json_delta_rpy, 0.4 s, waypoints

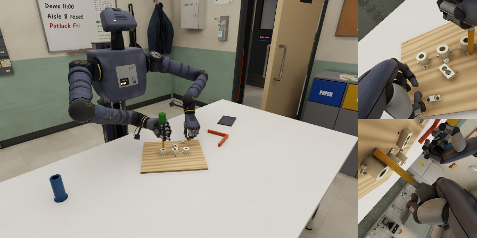R 496 -34 128, 97 -24 -10, 23 96 -14, 0, tips 36 62 103, 19 34 72, 5 33 72, -8 28 69, -21 28 68. L 460 130 41, -7 -16 -99, -91 41 0, 3, tips 18 -34 106, 18 -60 108, 6 -44 74, -9 -40 66, -21 -39 60. Camera 1186 -616 624, -66 63 -41, 69 73 0

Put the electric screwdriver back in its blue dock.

{"right": {"position": {"x": -0.3, "y": -0.4, "z": -1.9}, "rotation": {"roll": -0.3, "pitch": -0.4, "yaw": -0.1}, "thumb": {"thumb_x": -1.5, "thumb_y": 3.4, "thumb_z": -1.2}, "index": {"index_x": 1.2, "index_y": 11.0, "index_z": -17.0}, "middle": {"middle_x": -0.1, "middle_y": 9.8, "middle_z": -15.2}, "ring": {"ring_x": -2.0, "ring_y": 14.0, "ring_z": -18.0}, "little": {"little_x": -1.2, "little_y": 12.9, "little_z": -22.1}}, "left": {"position": {"x": 0.3, "y": 0.0, "z": -0.3}, "thumb": {"thumb_x": 0.4, "thumb_y": 0.1, "thumb_z": -0.2}, "index": {"index_x": 0.1, "index_y": 0.8, "index_z": 0.0}, "middle": {"middle_x": -0.6, "middle_y": -0.4, "middle_z": -0.6}, "ring": {"ring_x": 0.0, "ring_y": -0.1, "ring_z": 0.0}, "little": {"little_x": 0.1, "little_y": 0.0, "little_z": 0.1}}}
